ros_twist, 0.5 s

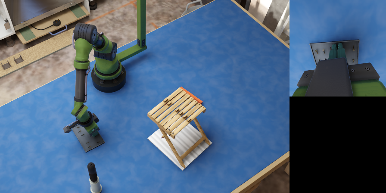R 234 -222 19, 0 20 -98, 100 5 1, 6. Camera 1139 -574 1605, -48 33 -81, 57 82 0

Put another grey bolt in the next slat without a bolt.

twist: {linear: {x: 0.093, y: 0.055, z: 0.113}, angular: {x: 0.24, y: -0.05, z: -0.24}}
gripper: {position: 0.000}
